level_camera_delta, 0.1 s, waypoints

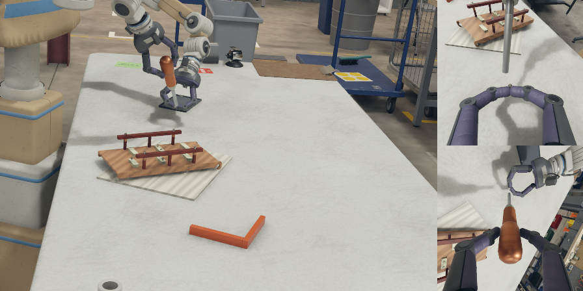R -92 522 1905, 46 81 38, 60 -59 53, 29, tips 0 -23 145, 0 22 145. L -67 682 2034, -21 65 -73, -98 -10 18, 0, tips 0 7 129, 0 -6 130. Base. Camera 739, 3 36 93, 100 -9 0

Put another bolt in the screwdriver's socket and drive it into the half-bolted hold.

R498498500496487486486t500523490i500467484 L499502502502495506500t500499500i500506496 B500501500
